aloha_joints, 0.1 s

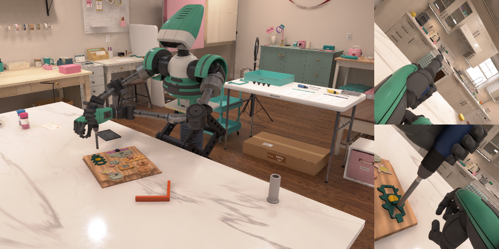R joints 54 42 -56 95 38 -39 26, 633 -115 93, 31 16 -94, 84 41 35, 3, tips 17 34 106, 18 60 108, 6 43 74, -10 40 66, -22 39 59. L joints 62 22 -72 91 145 40 0, 642 -91 249, 50 -86 4, -86 -50 -2, 0, tips 66 -95 79, 21 -39 76, 5 -38 75, -11 -33 71, -28 -42 73. Torso joints 229. Base. Camera 1405 1267 713, -70 -63 -34, -68 74 2
[1.075, 0.386, -1.256, 1.592, 2.539, 0.697, -0.004, 0.00, 0.066, -0.095, 0.079, 0.021, -0.039, 0.076, 0.005, -0.038, 0.075, -0.011, -0.033, 0.071, -0.028, -0.042, 0.073, 0.940, 0.740, -0.970, 1.654, 0.655, -0.682, 0.452, 0.03, 0.017, 0.034, 0.106, 0.018, 0.060, 0.108, 0.006, 0.043, 0.074, -0.010, 0.040, 0.066, -0.022, 0.039, 0.059, 0.229, 0.000, 0.000, 0.000]

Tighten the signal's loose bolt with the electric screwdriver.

[1.055, 0.379, -1.274, 1.570, 2.482, 0.672, 0.047, 0.00, 0.064, -0.095, 0.080, 0.021, -0.040, 0.071, 0.006, -0.039, 0.069, -0.011, -0.035, 0.065, -0.029, -0.042, 0.072, 0.944, 0.752, -0.970, 1.655, 0.677, -0.681, 0.439, 0.03, 0.017, 0.034, 0.106, 0.018, 0.061, 0.108, 0.006, 0.043, 0.074, -0.010, 0.040, 0.066, -0.022, 0.039, 0.059, 0.230, 0.000, 0.000, 0.000]
